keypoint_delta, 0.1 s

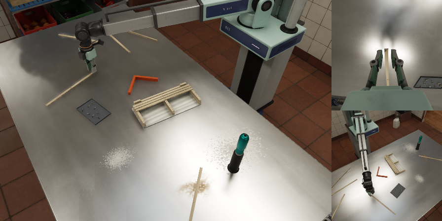R -401 952 1142, -1 100 1, 80 1 -61, 22. Base. Camera 987, 0 75 66, 100 0 0

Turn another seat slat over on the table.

R499511499496500503504500497
